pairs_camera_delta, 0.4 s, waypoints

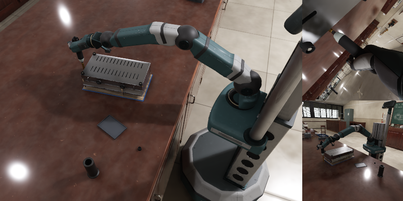R -395 -299 1237, -57 -48 67, -78 58 -25, 0, tips 36 65 101, 20 36 72, 5 35 70. Base. Camera 944, -1 -63 -78

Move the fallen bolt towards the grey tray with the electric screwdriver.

position x=-6 y=+13 z=-12 rotation rx=-0.1 ry=-0.7 rz=-0.9 thumb thumb_x=-3 thumb_y=+10 thumb_z=-6 index index_x=+2 index_y=+8 index_z=-18 middle middle_x=+1 middle_y=+10 middle_z=-16 | base forward=+0 left=+0 turn_left=+0.0
